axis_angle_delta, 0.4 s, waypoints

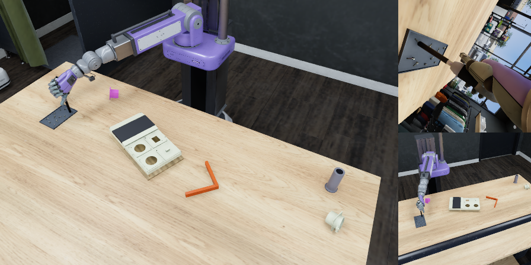R 739 -313 139, 42 -85 -31, 86 49 -15, 0, tips 64 96 79, 21 43 86, 5 35 81, -11 33 77, -28 38 73. Base. Camera 1426 809 1021, -62 -33 -71, -48 88 1

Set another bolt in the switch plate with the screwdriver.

position: -3.5 -0.8 0.1; rotation: -0.03 0.00 -1.00 27.2; thumb: 0.0 0.0 0.0; index: 0.0 -0.1 -0.3; middle: 0.0 -0.1 -0.6; ring: 0.0 0.0 -0.4; little: 0.0 0.0 0.0
base: 0.0 0.0 0.0
